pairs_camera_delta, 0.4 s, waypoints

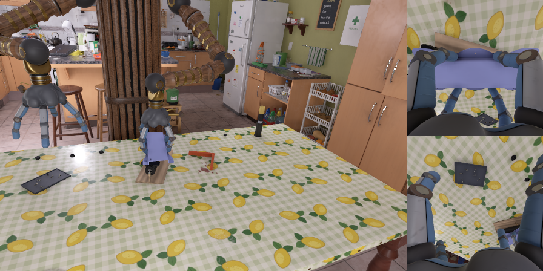R -561 -15 931, -6 91 42, 92 -11 37, 195, tips 0 -110 179, 146 0 158, 0 109 179, -146 0 158. L -215 40 1146, -6 90 42, 85 27 -46, 116, tips 0 68 179, 67 0 179, -1 -67 179, -67 0 178. Base. Camera 1394, 6 -91 -42

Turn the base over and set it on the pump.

R: position x=+0 y=+0 z=+0 rotation rx=+0.0 ry=+0.0 rz=+0.0 thumb thumb_x=+0 thumb_y=+0 thumb_z=+0 index index_x=+0 index_y=+0 index_z=+0 middle middle_x=+0 middle_y=+0 middle_z=+0 ring ring_x=+0 ring_y=+0 ring_z=+0 | L: position x=+0 y=+5 z=+2 rotation rx=-0.1 ry=-0.1 rz=+0.0 grip=-22 thumb thumb_x=-1 thumb_y=-7 thumb_z=-2 index index_x=-10 index_y=-6 index_z=-2 middle middle_x=+6 middle_y=+11 middle_z=-2 ring ring_x=+10 ring_y=+6 ring_z=-2 | base forward=+0 left=+0 turn_left=+0.0
